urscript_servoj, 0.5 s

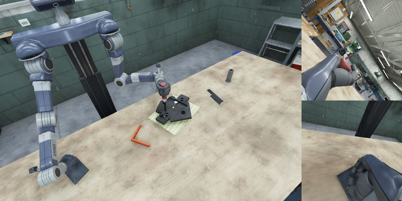R joints 29 42 -36 35 27 -114 -150, 394 -347 13, -18 -24 -96, -84 55 2, 4, tips 17 33 106, 18 61 108, 7 43 74, -10 40 66, -21 39 59. L joints 29 -1 15 96 100 -69 2, 467 275 311, 46 -88 15, -88 -47 -10, 0, tips 36 -63 102, 20 -35 72, 5 -34 70, -9 -31 65, -22 -30 63. Torso joints 649. Base. Camera 1007 -14 829, -67 30 -68, 51 85 -12
servoj([0.5066, 0.7412, -0.6241, 0.6030, 0.4712, -1.9863, -2.6131]) # right
rq_move(244) # right
set_thumb([0.017, 0.033, 0.106]) # right
set_index([0.018, 0.061, 0.108]) # right
set_middle([0.007, 0.043, 0.074]) # right
set_ring([-0.010, 0.040, 0.066]) # right
set_little([-0.021, 0.039, 0.059]) # right
servoj([0.5088, -0.0129, 0.2694, 1.6728, 1.7394, -1.2074, 0.0344]) # left
rq_move(255) # left
set_thumb([0.036, -0.063, 0.102]) # left
set_index([0.020, -0.035, 0.072]) # left
set_middle([0.005, -0.034, 0.070]) # left
set_ring([-0.009, -0.031, 0.065]) # left
set_little([-0.022, -0.030, 0.063]) # left
set_torso([0.649])
set_base([0.000, 0.000, 0.0000])

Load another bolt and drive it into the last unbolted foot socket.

servoj([0.4891, 0.7539, -0.6112, 0.5246, 0.4786, -1.9258, -2.6091]) # right
rq_move(243) # right
set_middle([0.007, 0.044, 0.073]) # right
servoj([0.5090, -0.0124, 0.2698, 1.6773, 1.7329, -1.2081, 0.0372]) # left
rq_move(254) # left
set_thumb([0.034, -0.065, 0.101]) # left
set_index([0.021, -0.044, 0.056]) # left
set_middle([0.005, -0.046, 0.059]) # left
set_ring([-0.011, -0.044, 0.054]) # left
set_little([-0.021, -0.039, 0.047]) # left
set_base([0.000, 0.000, -0.0002])
